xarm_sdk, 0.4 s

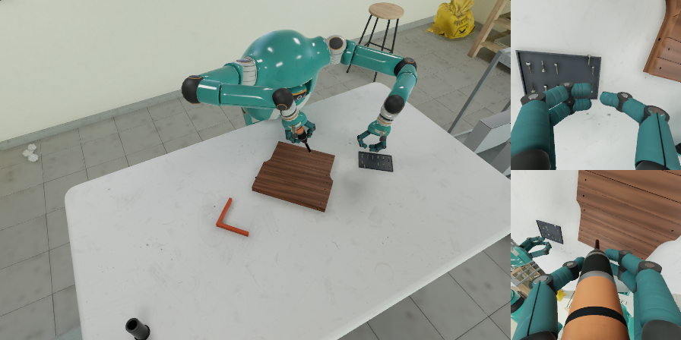R 446 -147 222, 1 44 -90, -44 -81 -40, 26, tips 0 -22 145, 12 21 146, -12 21 146. L 515 157 75, -2 -21 -98, -58 -80 18, 10, tips 0 14 129, 12 -13 131, -12 -13 131. Base. Camera 1151 -687 1065, -58 27 -77, 44 90 -1
right.set_servo_cartesian([445.8, -147.1, 221.7, -156.3, 10.6, -23.9])
right.set_gripper_position(175)
right.move_thumb(0.0, -22.2, 145.0)
right.move_index(11.5, 20.7, 146.3)
right.move_middle(-11.5, 21.1, 145.9)
left.set_servo_cartesian([515.3, 157.1, 74.8, 169.4, -5.9, -34.9])
left.set_gripper_position(67)
left.move_thumb(0.0, 14.1, 129.3)
left.move_index(11.5, -13.2, 130.8)
left.move_middle(-11.5, -12.8, 130.6)
base.move(0.0, 0.0, 0.0)

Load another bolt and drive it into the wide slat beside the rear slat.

right.set_servo_cartesian([449.9, -236.0, 215.1, -167.4, 6.0, -28.1])
right.set_gripper_position(75)
right.move_thumb(0.0, -4.7, 138.1)
right.move_index(11.5, 7.3, 141.3)
right.move_middle(-11.5, 9.5, 141.9)
left.set_servo_cartesian([558.3, 198.6, 27.5, 185.8, 6.2, -33.7])
left.set_gripper_position(68)
left.move_thumb(0.0, 13.5, 129.4)
left.move_index(11.5, -12.6, 130.7)
left.move_middle(-11.5, -12.5, 130.9)
